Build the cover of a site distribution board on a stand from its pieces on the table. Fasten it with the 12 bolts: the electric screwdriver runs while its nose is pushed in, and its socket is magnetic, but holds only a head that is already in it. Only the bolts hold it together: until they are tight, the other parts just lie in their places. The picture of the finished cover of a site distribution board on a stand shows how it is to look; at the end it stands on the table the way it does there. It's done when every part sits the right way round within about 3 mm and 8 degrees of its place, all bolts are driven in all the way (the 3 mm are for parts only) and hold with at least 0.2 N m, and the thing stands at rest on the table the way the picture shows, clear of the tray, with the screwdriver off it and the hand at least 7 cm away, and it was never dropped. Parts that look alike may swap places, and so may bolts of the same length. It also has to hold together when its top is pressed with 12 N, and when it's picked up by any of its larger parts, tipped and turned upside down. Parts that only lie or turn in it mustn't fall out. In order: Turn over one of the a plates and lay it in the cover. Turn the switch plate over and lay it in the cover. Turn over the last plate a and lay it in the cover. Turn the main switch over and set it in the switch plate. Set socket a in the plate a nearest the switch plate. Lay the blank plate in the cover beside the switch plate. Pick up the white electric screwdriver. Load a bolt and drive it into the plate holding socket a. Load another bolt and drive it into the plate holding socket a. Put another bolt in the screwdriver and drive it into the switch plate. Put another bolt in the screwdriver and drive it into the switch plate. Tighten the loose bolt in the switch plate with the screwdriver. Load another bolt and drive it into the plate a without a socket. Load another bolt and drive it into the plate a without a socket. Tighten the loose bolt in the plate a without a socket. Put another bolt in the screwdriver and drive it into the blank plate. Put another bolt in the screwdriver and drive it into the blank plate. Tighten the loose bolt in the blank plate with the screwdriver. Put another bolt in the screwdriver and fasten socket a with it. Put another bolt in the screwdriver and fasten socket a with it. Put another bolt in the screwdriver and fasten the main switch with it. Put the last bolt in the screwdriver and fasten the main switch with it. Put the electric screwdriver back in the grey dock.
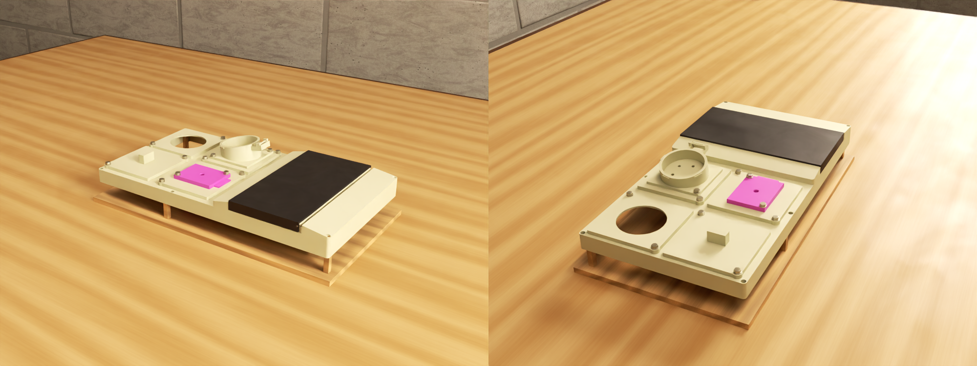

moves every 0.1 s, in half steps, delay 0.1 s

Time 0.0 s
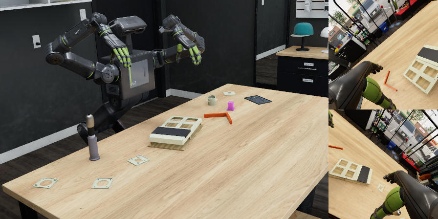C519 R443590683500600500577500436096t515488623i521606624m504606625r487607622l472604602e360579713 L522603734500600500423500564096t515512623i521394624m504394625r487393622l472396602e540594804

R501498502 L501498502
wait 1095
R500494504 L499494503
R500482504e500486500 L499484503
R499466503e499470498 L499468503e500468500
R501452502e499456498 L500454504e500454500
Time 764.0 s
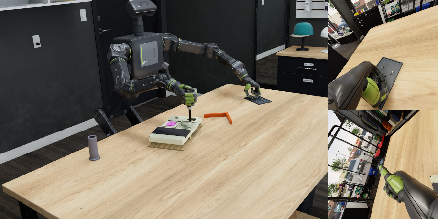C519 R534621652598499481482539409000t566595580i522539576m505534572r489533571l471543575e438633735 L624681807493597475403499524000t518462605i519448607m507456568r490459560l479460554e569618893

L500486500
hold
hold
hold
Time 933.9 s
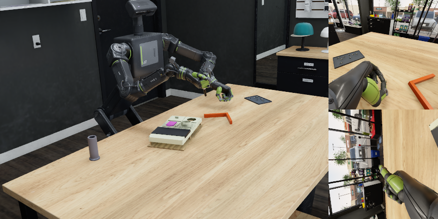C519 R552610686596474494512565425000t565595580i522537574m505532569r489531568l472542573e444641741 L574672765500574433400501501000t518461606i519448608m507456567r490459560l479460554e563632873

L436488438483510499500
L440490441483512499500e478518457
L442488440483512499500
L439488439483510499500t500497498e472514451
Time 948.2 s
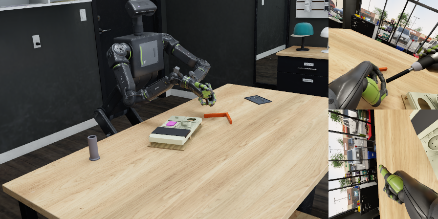C519 R555628703597478490507566425000t565595580i522537574m505532569r489531568l472542573e446656754 L549666737489552416401504515000t518461606i519448608m507456567r490459560l479460554e551640854

hold
hold
hold
hold
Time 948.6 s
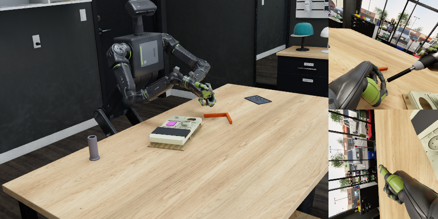C519 R555627703597478490507566425000t565595580i522537574m505532569r489531568l472542573e446656754 L549666738489553416401504515000t518461606i519448608m507456567r490459560l479460554e551640855

hold
hold
hold
hold
hold
hold
hold
hold
hold
hold
hold
hold
hold
hold
hold
hold
hold
hold
hold
hold
hold
hold
Lt501498499
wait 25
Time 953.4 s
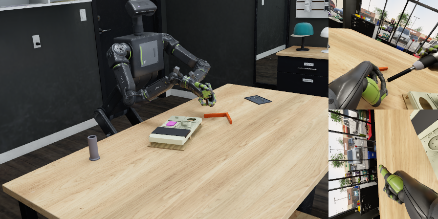C519 R555627703597478490507566425000t565595580i522537574m505532569r489531568l472542573e446656754 L549666738489553416401504515000t518461606i519448608m507456567r490459560l479460554e551640855

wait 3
L499498503t500499499i500501500
Lt499500500i500501500
Lt500502500i500498500
Lt500505500i499495500
hold
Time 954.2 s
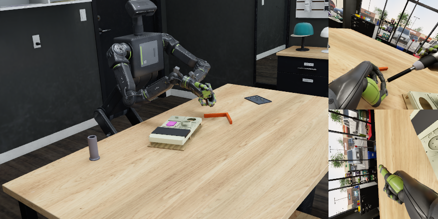C519 R555627703597478490507566425000t565595580i522537574m505532569r489531568l472542573e446656754 L549666738489553416401504515000t518463605i519447608m507456567r490459560l479460554e551640855

Lt500502500i499494500m500500502r500500502l500500502
Lt500500501m500502504r500500503l500501503
Ll501502503
R498494501 L500498504m500501503r500500502l501501503
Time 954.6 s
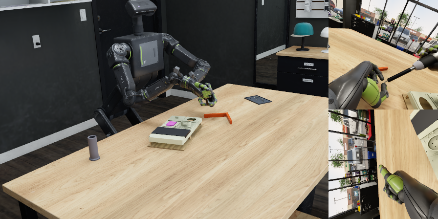C519 R555627703597478490507566425000t565595580i522537574m505532569r489531568l472542573e446656754 L549667738489553416401504515001t518465606i518441608m507458570r490459563l479461557e551640855

R498490497 L502498511m499500502r500500502l500500502
R490484492497502502500 L498496515r500500502
R479480489493502504500 L490494518m500499502
R463478490485504507500 L471490513r500501501e500500500
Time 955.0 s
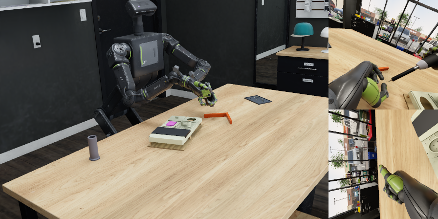C519 R553625701597479489505564423000t565595580i522537574m505532569r489531568l472542573e445655753 L548666740489552416401504515001t518465606i518440608m506458572r490459565l478461559e552641857

R446476493477508509500 L448488504499502503500r500501501
R430478496470510512500 L427484491m500499501
R420480500462512514500 L410482483499502503500e467506457
R415478503460512515500 L402476478499504503500
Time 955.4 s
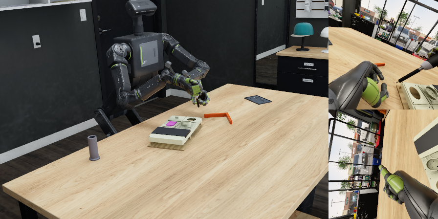C519 R539621699598484486495545411000t565595580i522537574m505532569r489531568l472542573e433657751 L533663739487552416401503516002t518465606i518440608m507456574r490460566l478461559e548642851

R414472506458512516500 L401474476502504503500
R414470506457512515500 L408476479502502503500e457500449
R413468504457514515500 L416478481499502503500
R420474504462512514500 L434484484499502503500
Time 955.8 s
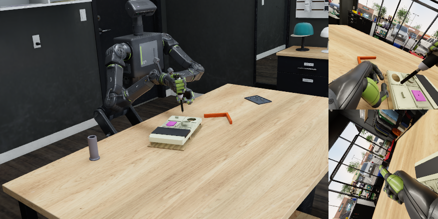C519 R520616699598490481482514403000t565595580i522537574m505532569r489531568l472542573e416658751 L513659733484552416402500519002t518465606i518440608m507456574r490460566l478461559e538642841

R434486508467510511500e434498510 L456490489
R454500509476508507500 L478494495500502500500
R474510507487504506500 L493498500
R487518506492502502500i500501494 L499498503
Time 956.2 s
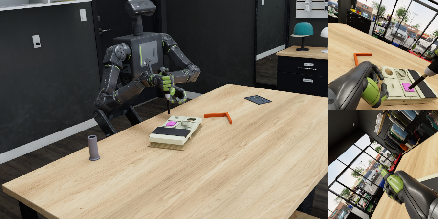C519 R509616700597492477477496403000t565595580i522537574m505532569r489531567l472542573e407658753 L506658731483552416402500520002t518465606i518440608m507456574r490460566l478461559e534643837

R495522503
R499520503
R500512504
R500506504m501503494
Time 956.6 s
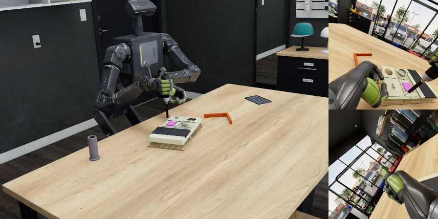C519 R508621700597492477476493403000t565595580i522536573m505532569r489530567l472542573e405661757 L506658731483552416402500520002t518465606i518440608m507456574r490460566l478461559e534643837

hold
R499496503
Rm500503493
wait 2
Rl500500499
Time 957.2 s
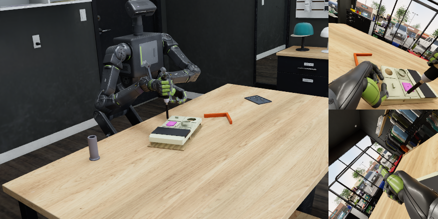C519 R508621700597492477476493403000t565595580i522536573m505531568r489530567l472541573e405661758 L506658731483552416402500520002t518465606i518440608m507456574r490460566l478461559e534643837

hold
hold
hold
hold
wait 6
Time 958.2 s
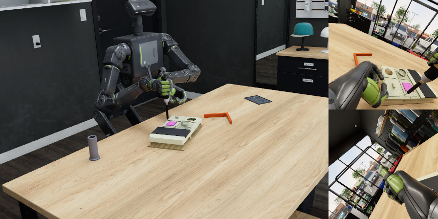C519 R508621700597492477476493403000t565595580i522536573m505531568r489530567l472541573e405661758 L506658731483552416402500520002t518465606i518440608m507456574r490460566l478461559e534643837

hold
hold
hold
hold
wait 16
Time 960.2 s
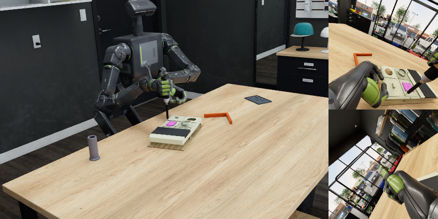C519 R508621700597492477476493403000t565595580i522536573m505531568r489530567l472541573e405661758 L506658731483552416402500520002t518465606i518440608m507456574r490460566l478461559e534643837

hold
hold
hold
hold
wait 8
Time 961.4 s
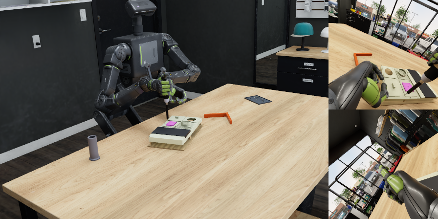C519 R508621700597492477476493403000t565595580i522536573m505531568r489530567l472541573e405661758 L506658731483552416402500520002t518465606i518440608m507456574r490460566l478461559e534643837

hold
hold
hold
hold
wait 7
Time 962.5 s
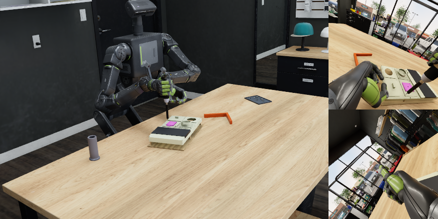C519 R508621700597492477476493403000t565595580i522536573m505531568r489530567l472541573e405661758 L506658731483552416402500520002t518465606i518440608m507456574r490460566l478461559e534643837

hold
hold
hold
hold
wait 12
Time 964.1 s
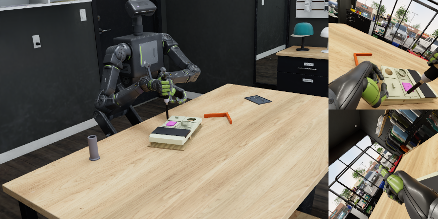C519 R508621700597492477476493403000t565595580i522536573m505531568r489530567l472541573e405661758 L506658731483552416402500520002t518465606i518440608m507456574r490460566l478461559e534643837

hold
hold
hold
hold
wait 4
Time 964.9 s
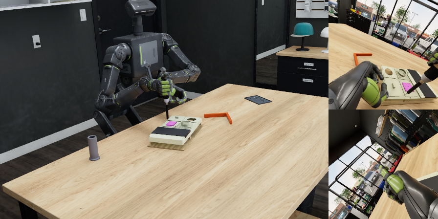C519 R508621700597492477476493403000t565595580i522536573m505531568r489530567l472541573e405661758 L506658731483552416402500520002t518465606i518440608m507456574r490460566l478461559e534643837

hold
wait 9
R500498504
R500500507e494496499
R498500508
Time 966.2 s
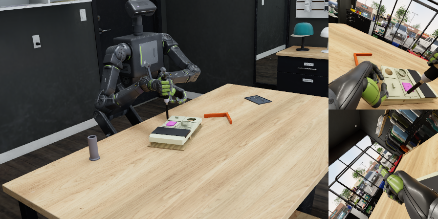C519 R508621700597492477476493403000t565595580i522536573m505531568r489530567l472541573e405661758 L506658731483552416402500520002t518465606i518440608m507456574r490460566l478461559e534643837

R499500506
hold
hold
R499498503
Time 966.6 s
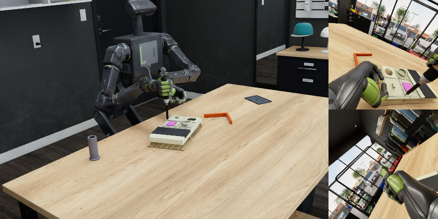C519 R508622701597492477476493403000t565595580i522536573m505531568r489530567l472541573e404661759 L506658731483552416402500520002t518465606i518440608m507456574r490460566l478461559e534643837

hold
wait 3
R501498502
hold
hold
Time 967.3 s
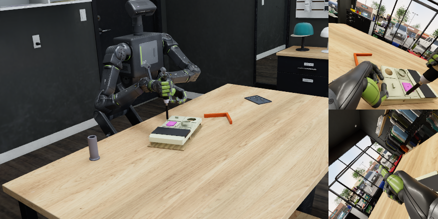C519 R508623701597492477476493403000t565595580i522536573m505531568r489530567l472541573e404662759 L506658731483552416402500520002t518465606i518440608m507456574r490460566l478461559e534643837

R500496504
hold
hold
hold
